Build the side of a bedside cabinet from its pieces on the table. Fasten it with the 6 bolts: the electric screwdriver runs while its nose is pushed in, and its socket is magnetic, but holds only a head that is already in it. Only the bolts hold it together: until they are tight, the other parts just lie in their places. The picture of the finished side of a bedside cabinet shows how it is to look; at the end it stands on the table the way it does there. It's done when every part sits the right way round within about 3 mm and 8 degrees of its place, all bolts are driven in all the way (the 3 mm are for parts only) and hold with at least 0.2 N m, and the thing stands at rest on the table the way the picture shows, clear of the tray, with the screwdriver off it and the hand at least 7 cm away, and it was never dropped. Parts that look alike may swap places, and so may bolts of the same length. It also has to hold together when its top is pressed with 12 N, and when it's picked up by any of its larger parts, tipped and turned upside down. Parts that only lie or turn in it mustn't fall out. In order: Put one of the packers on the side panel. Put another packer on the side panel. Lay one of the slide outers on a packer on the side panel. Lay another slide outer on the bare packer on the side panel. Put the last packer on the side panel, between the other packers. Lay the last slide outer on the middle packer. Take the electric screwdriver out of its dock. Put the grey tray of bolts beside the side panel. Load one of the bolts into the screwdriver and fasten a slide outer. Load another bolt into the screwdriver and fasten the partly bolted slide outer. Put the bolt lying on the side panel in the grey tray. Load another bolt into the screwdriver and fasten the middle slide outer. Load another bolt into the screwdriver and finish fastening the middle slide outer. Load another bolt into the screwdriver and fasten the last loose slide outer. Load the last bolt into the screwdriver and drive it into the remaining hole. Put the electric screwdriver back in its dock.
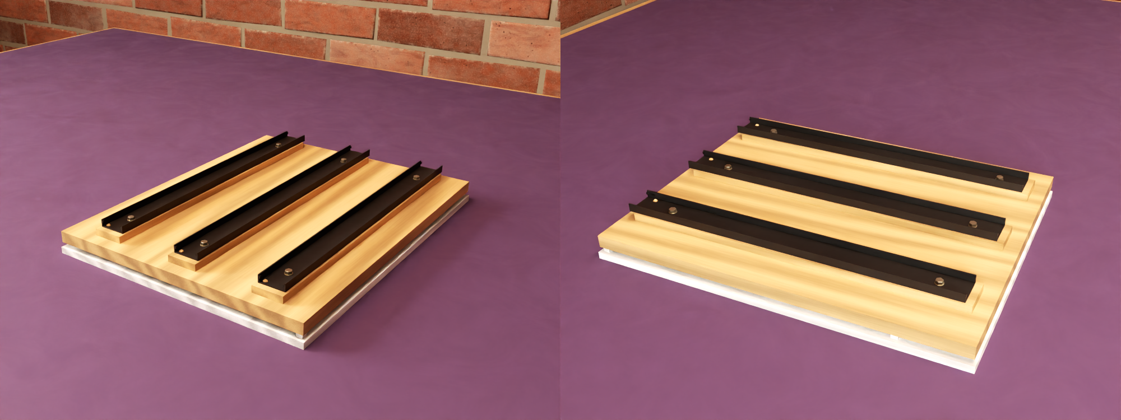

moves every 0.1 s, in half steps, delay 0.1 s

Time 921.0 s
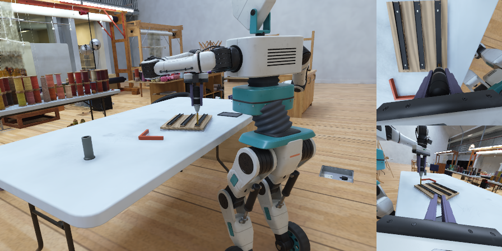C515 R567566674413514453452500588013e668545644 L510563598499600501599501488037e459508546

hold
hold
hold
hold
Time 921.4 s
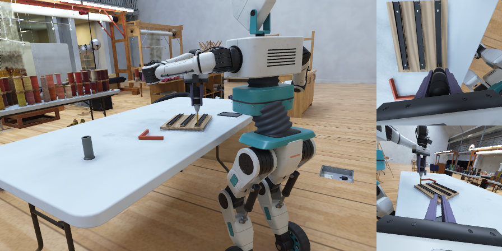C515 R567566674413514453452500588013e668546644 L510563598499600501599501488037e460513547

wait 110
L500506500
L500502500
L500496500
L500488500e498482499
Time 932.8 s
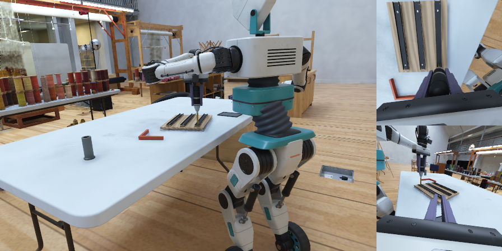C515 R567566674413514453452500588013e668546644 L510562598499600501599501487037e460513547

L497478498e496470495
L486466496
L471460494
L452460490
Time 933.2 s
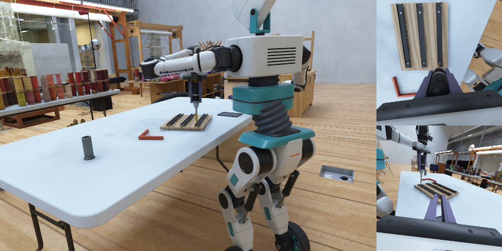C515 R567567674413514453452500588013e668545644 L508557597500600501599500487037e459508546

L437462485
L423462484
L416464484
L413464482
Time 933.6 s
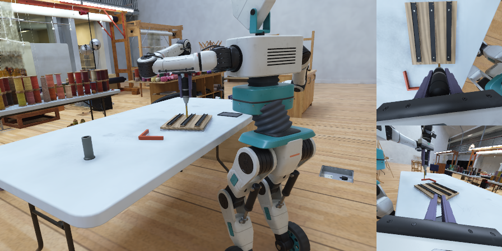C515 R567566674413514453452500588013e668545644 L493549594500600501599500488037e457505535

L413462482
L413462482
L414462483
L425466485
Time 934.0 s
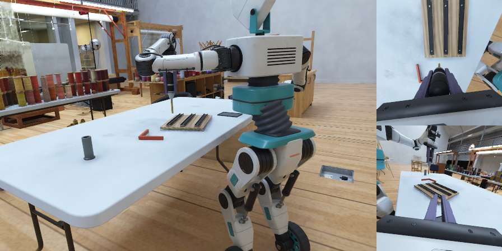C515 R567566674413514453452500588013e668545644 L473541590500600501599500487037e457502524

L437470488
L454478491
L471486494
L486494496
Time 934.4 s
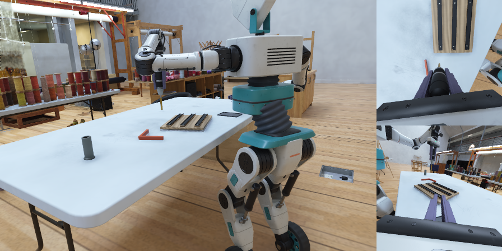C515 R567566674413514453452500588013e668545644 L461536587500600501599500488037e458501521

hold
hold
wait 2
B499500501
R496500500500498500500 L499496495500498500500 B492500509
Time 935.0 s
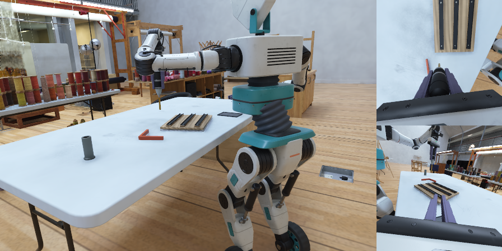C515 R567566674413514453452500588013e668545644 L460536587500600501599500488037e458500521

R481500496500496500500 L495496478500496500500 B480500523
R462496486500492500500 L489496456503492499500 B465499538
R450496479500488500500 L487496441503488499500 B453498551
R451498477502488501500 L490494440500488500500 B446497560
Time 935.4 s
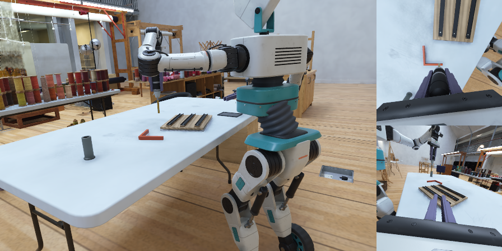C515 R555566660420514441441501581013e660545643 L461536560500600501600500501037e465500500

R460500481502492501500 L495494450500490500500 B442496565
R475500487501496498500 L499496467500494500500 B442496564
B447497559
R506500506500502500500 L501498510497502501500 B456498550
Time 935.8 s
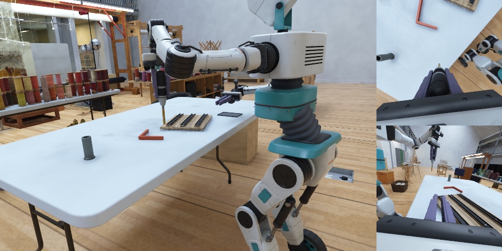C515 R541566624438514423422500563013e644545633 L476535502500600501596500527037e496499445

R519504519500506500500 L497500531497506501500 B467499538
R531502530500508500500 L494498548498508499500 B480499523
R542502535500510500500 L493498559500510500500e468498546
R544502536500512500500 L493498561500512500500
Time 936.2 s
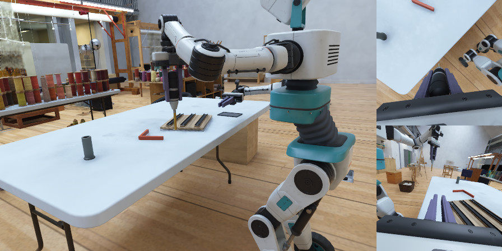C515 R546566611442515420419500559013e647545626 L487535487500600501595500532037e513500425

R535502528498510499500 L494500548498510499500
R519500511 L497498524
R506498501499502502500
R502500501 L502496501502500501500
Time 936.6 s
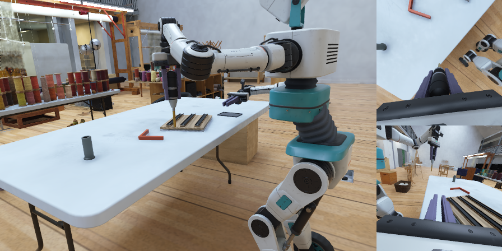C515 R551566617437514424423501564013e656544627 L485535496500600500597500526037e508500434

R502500501500500500500
hold
L500498500
hold
hold
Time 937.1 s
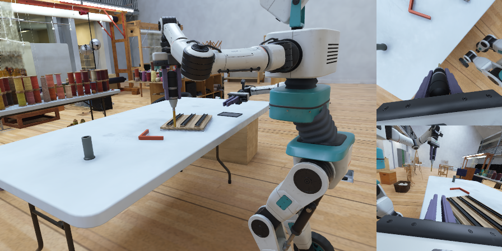C515 R552566617437514424423500564013e656544627 L485535496500600501597500526037e508500433

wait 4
B504500501
R498500499 L502496497 B514500504
R492502498500498500500 L500498493500498500500 B527500508
R489502496 L499500490 B539500511
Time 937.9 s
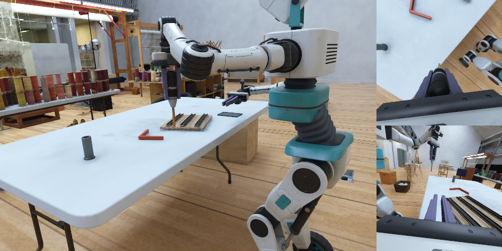C515 R550566618437514424423500564013e654544628 L484535496499600501596500526037e507500434

R490502494500498500500 L500500488498498499500 B548501513
R490502494500496500500 L502498489498496499500 B555501516
R491502495 L501498491 B560501517
R493500496 L500498493 B562501518
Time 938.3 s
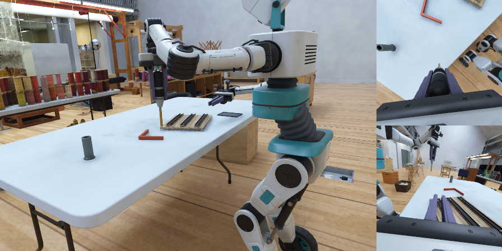C515 R527566626442514420419500559013e630545642 L469535501500600500595500533037e495500440

L500498496 B561501518
B558501517
B552501515
R503500502 L500496504 B544501513
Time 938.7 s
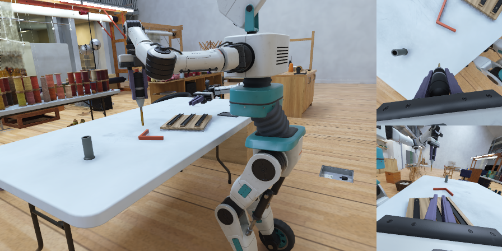C515 R499566637447514416416500554013e601545659 L448535509500600500593500538037e479500449

R507498504 L500496507 B535500510
R510498506500502500500 L499496509502502501500 B524500507
R512500507500504500500 L500496512502504501500 B511500503
R512498507500504500500 L500496512
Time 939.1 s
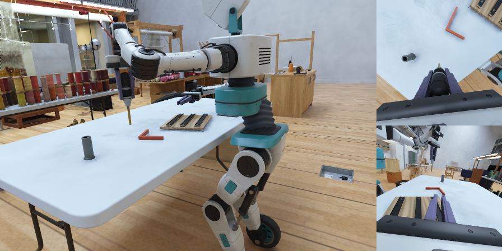C515 R483567644449514415414500551013e584545669 L435536515500600500591500540037e467500456

R511498504 L501494510499502502500
R507500504500502500500 L500496507
hold
L499498502
